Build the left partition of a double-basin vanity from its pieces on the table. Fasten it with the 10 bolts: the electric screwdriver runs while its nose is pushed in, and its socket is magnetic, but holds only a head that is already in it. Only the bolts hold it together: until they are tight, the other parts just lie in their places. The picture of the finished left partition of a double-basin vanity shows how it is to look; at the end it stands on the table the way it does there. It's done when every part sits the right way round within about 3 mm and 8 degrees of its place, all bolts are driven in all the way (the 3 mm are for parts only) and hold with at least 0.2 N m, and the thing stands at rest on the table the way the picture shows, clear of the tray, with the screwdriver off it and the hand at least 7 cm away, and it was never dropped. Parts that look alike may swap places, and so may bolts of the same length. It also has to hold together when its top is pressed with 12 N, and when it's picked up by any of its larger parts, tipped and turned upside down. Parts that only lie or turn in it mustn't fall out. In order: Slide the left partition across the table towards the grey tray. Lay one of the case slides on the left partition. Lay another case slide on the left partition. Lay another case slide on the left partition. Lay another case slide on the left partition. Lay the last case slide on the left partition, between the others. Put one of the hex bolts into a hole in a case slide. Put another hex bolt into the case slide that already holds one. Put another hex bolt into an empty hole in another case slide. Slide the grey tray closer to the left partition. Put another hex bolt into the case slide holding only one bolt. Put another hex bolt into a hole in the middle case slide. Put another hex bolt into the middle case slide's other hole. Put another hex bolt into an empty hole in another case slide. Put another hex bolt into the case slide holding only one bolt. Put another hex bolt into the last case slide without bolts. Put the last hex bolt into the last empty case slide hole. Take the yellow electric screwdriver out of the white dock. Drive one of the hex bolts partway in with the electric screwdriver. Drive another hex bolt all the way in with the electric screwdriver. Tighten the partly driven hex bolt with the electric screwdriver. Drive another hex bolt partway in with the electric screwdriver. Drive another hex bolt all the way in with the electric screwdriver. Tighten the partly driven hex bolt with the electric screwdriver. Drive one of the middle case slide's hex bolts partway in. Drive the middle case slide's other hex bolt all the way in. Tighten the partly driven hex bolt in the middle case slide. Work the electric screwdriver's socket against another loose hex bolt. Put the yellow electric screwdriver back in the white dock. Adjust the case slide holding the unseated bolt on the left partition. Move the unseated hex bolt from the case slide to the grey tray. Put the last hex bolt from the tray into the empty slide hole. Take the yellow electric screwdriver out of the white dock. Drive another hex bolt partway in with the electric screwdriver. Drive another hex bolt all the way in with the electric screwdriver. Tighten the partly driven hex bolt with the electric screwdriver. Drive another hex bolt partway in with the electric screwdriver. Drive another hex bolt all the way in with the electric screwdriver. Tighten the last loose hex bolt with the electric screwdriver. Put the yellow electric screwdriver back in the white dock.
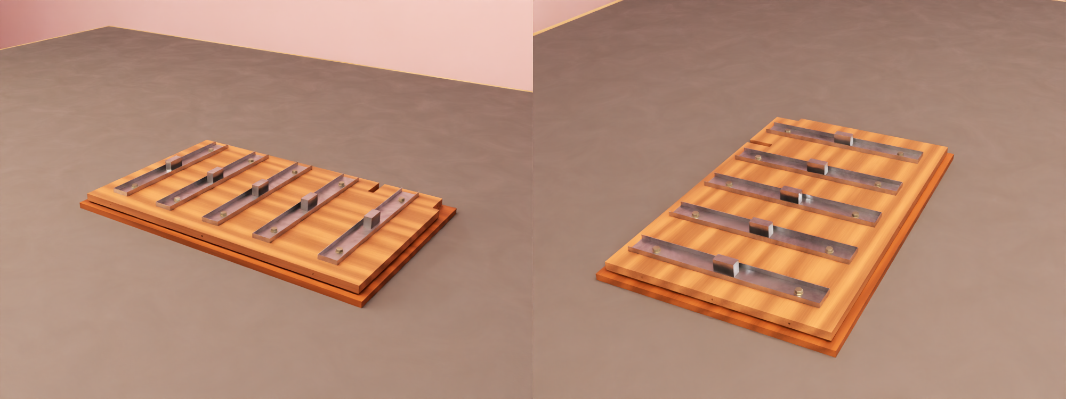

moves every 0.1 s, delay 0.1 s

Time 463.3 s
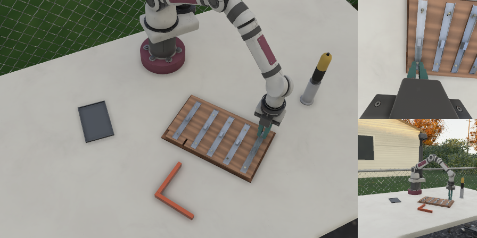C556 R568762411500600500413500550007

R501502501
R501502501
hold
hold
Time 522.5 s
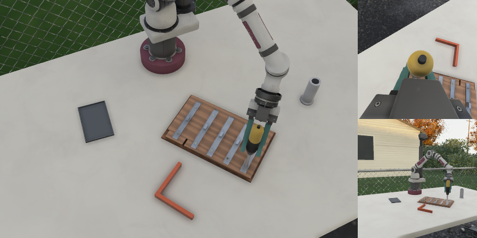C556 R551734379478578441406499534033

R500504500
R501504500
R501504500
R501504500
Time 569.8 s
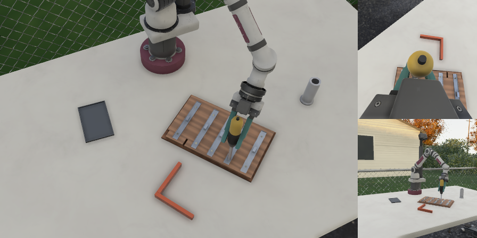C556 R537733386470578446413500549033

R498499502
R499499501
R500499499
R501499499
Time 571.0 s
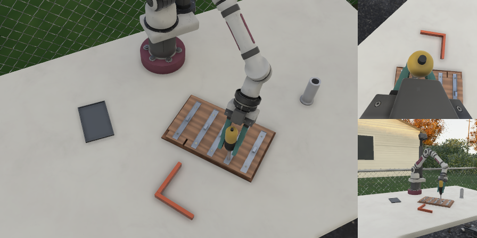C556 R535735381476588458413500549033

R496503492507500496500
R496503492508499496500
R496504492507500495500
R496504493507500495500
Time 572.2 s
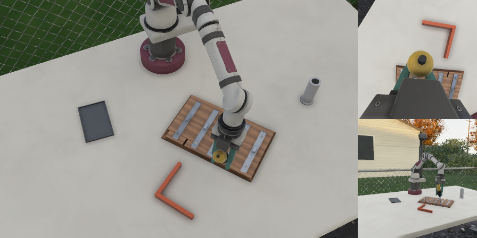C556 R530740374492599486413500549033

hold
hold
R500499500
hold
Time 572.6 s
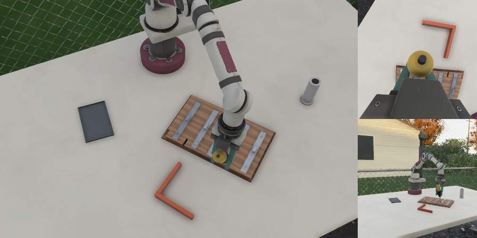C556 R530740374492599486413500549033

hold
hold
hold
hold
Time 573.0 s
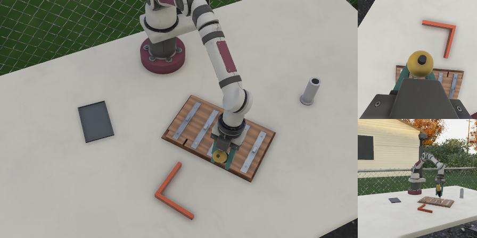C556 R530740374492599486413500549033

hold
hold
hold
hold
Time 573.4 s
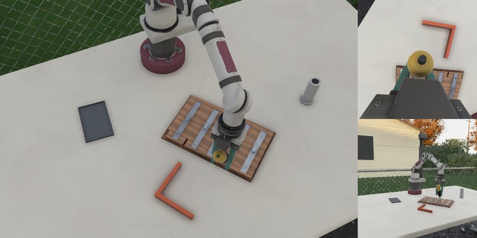C556 R530740374492599486413500549033

hold
hold
hold
hold
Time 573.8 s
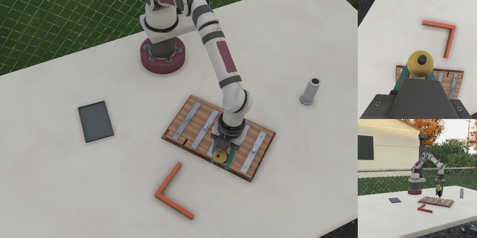C556 R530740374492599486413500549033

hold
hold
hold
hold
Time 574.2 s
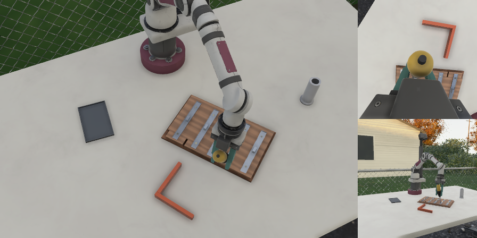C556 R530740374492599486413500549033

hold
hold
hold
hold
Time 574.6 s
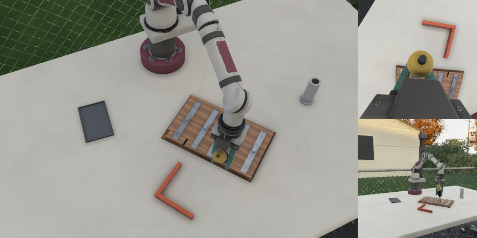C556 R530740374492599486413500549033

hold
hold
hold
hold
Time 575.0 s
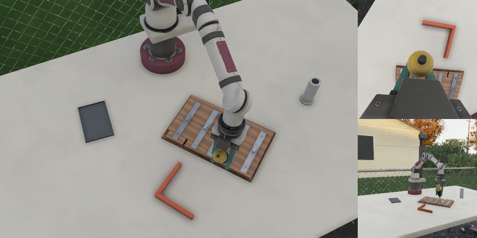C556 R530740374492599486413500549033

hold
hold
hold
hold
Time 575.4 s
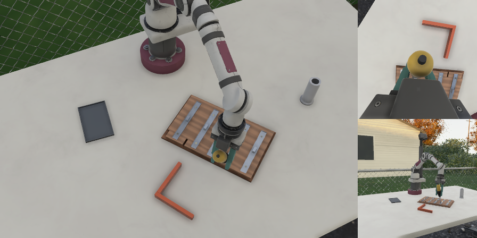C556 R530740374492599486413500549033

hold
hold
hold
hold
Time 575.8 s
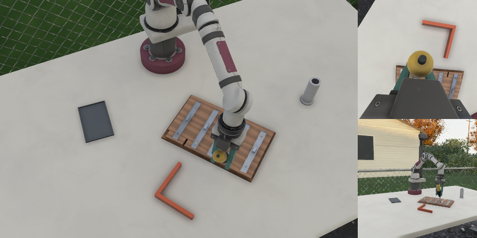C556 R530740374492599486413500549033

hold
R501498501499500501500
R502497504497500502500
R503495506495500503500
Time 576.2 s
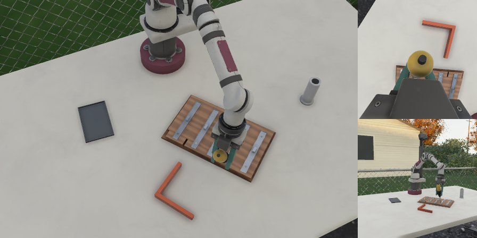C556 R531740375491598483413500549033

R504495506494500503500
R504495507494500504500
R505495508493500504500
R505496508493500504500
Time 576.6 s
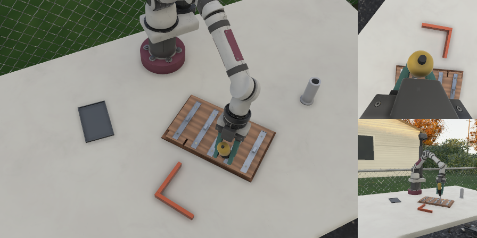C556 R532738378485595473412500548033

R505496508493501504500
R505496508493501504500
R505497508493500504500
R505497508493500504500
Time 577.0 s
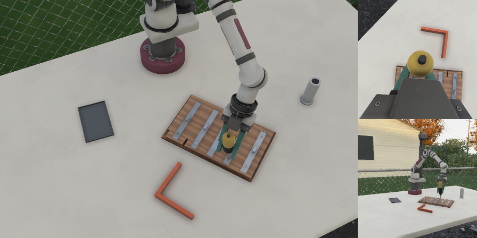C556 R534736381479590462413500549033

R505498509493500504500
R505498509493500504500
R504498508493500503500
R504499507494501503500
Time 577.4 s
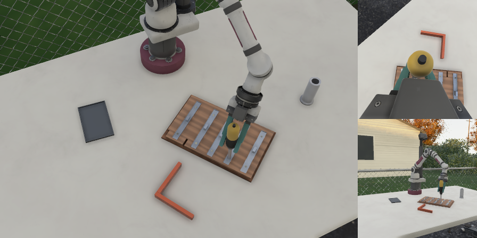C556 R536734384474584453412500548033

R504500507495501503500
R504500505495500503500
R502500503497500501500
R501501502
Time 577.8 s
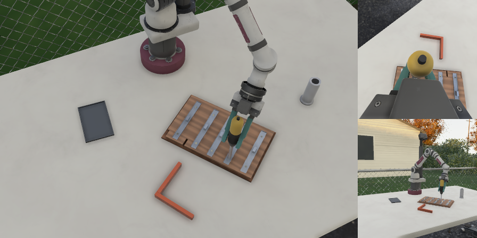C556 R538734387469578446413499549033

hold
R500501500500500500500
hold
R500501500
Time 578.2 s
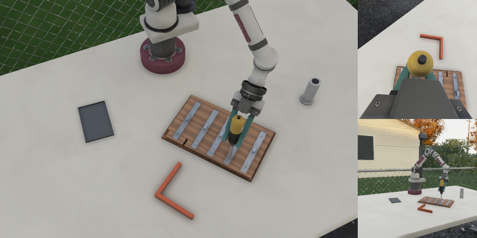C556 R538734387469578445413500549033

hold
R500502500
R500503500
R500504500
R500504500
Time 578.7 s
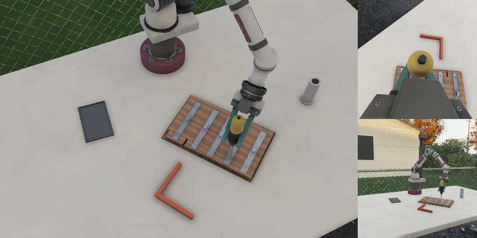C556 R538734387469577445413499549033

R500504499
R500504499
hold
hold
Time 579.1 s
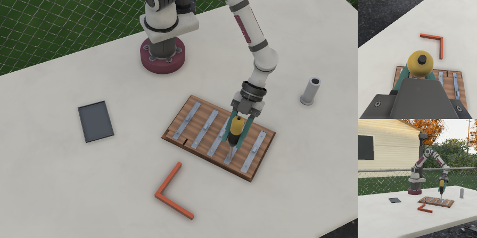C556 R538735387469578445413499549033

R500504500
hold
hold
hold
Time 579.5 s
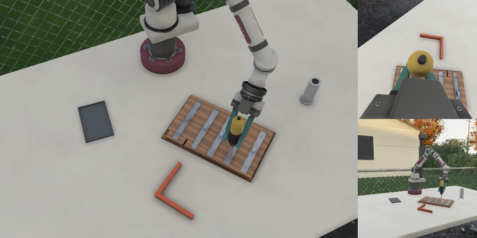C556 R538735387469577445413499549033

R500504499
hold
hold
hold
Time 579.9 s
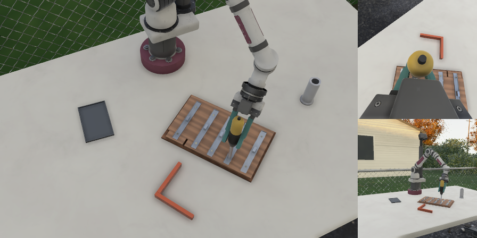C556 R538735387469578445413499549033

hold
hold
hold
hold
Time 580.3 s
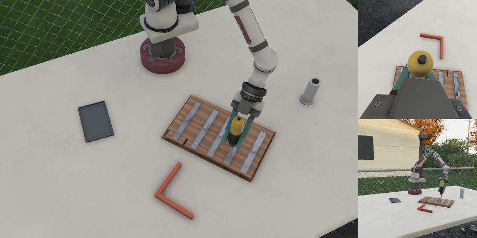C556 R538735387469578445413499549033

hold
hold
hold
hold
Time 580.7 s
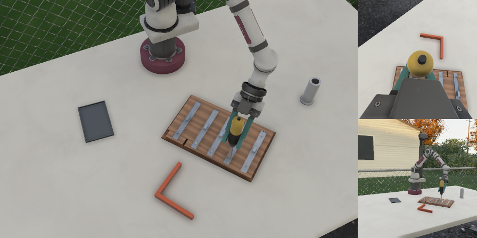C556 R538735387469578445413499549033

hold
hold
hold
hold
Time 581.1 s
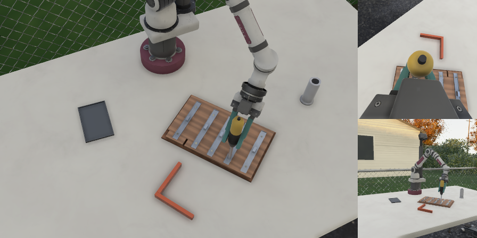C556 R538735387469578445413499549033

hold
hold
hold
hold
